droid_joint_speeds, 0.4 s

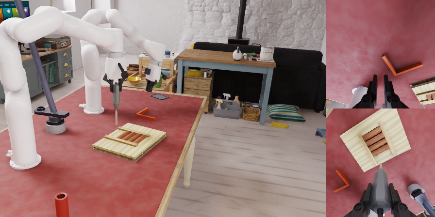R joints 38 -3 16 114 1 69 94, 328 46 267, 0 0 -100, -65 -76 0, 33. L joints -29 -6 3 136 6 65 16, 379 468 149, -18 -18 -97, 72 -69 0, 13. Camera 899 -1329 713, -22 91 -35, 97 25 4

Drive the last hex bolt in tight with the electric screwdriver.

[-0.05, -0.60, -0.16, 0.61, 0.14, -0.06, -0.63, 0.78, 0.00, 0.00, 0.00, 0.00, 0.00, 0.00, 0.00, 0.85]
